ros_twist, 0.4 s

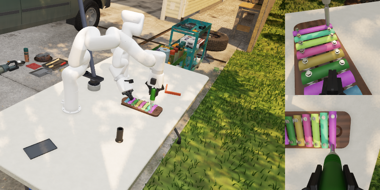R 518 -46 177, -1 0 -100, 100 4 -1, 35. L 331 -3 49, 78 -26 -56, -31 -95 1, 0. Camera 1058 -1475 1010, -35 80 -49, 88 46 12

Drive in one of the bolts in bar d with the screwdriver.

right_twist: {linear: {x: 0.000, y: 0.000, z: 0.000}, angular: {x: 0.00, y: 0.00, z: 0.00}}
right_gripper: {position: 0.026}
left_twist: {linear: {x: 0.000, y: 0.000, z: 0.000}, angular: {x: 0.00, y: 0.00, z: 0.00}}
left_gripper: {position: 0.001}
